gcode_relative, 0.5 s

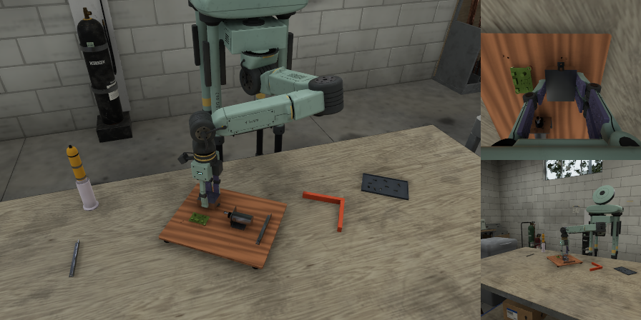R 570 -275 55, 0 1 -100, -80 60 0, 48. Base. Camera 1390 -403 779, -78 22 -58, 28 96 -1

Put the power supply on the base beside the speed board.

G91 G1 X0.8 Y-0.7 Z-1.6 A0.0 B0.0 C0.0 S38.6
